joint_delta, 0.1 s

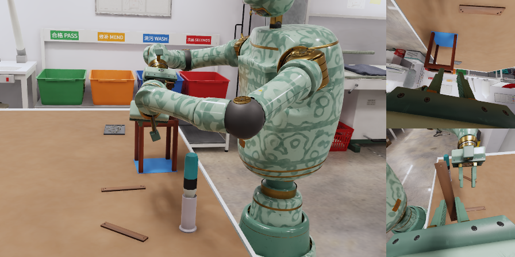R joints 75 53 -67 119 -86 63 -63, 418 -67 287, -4 81 -58, 99 12 11, 22. L joints 79 43 -79 102 -80 56 110, 477 36 230, -4 -82 -57, 99 -9 7, 32. Torso joints 313. Base. Camera 603 1286 588, -20 -94 -28, -98 20 5

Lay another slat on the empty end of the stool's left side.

R592476436497401613344495 L559432414447382552378500
